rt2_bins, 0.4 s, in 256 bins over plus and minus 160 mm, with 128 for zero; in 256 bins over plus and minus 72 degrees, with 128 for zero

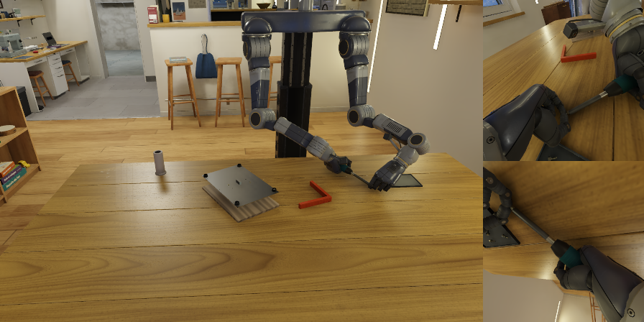R 309 167 42, -58 82 -2, -5 -6 -100, 0, tips 35 64 103, 20 38 68, 5 36 68, -10 32 64, -22 30 63. L 466 215 -4, -30 -27 -92, -66 75 -1, 0, tips 19 -39 106, 19 -51 108, 7 -44 64, -10 -43 57, -22 -42 52. Base. Camera 1568 -333 677, -90 3 -44, 4 100 -2

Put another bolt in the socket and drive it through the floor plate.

0 131 132 126 128 128 128 255 128 128 128 128 128 128 129 128 128 128 128 128 128 128 128 128 128 128 128 128 128 255 128 128 128 128 128 128 128 127 127 128 128 128 128 128 128 128 128 128
